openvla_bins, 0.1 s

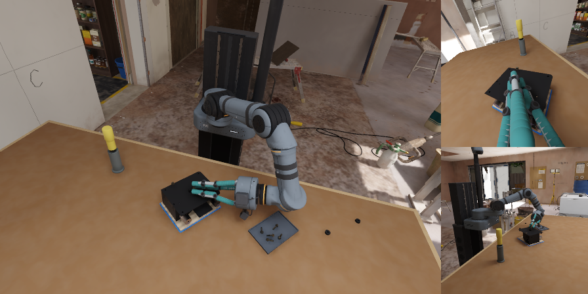R -79 134 768, -97 -6 25, 16 -91 38, 14. Base. Camera 704, 8 -77 -63

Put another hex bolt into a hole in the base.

128 129 129 128 128 128 19 128 128 128
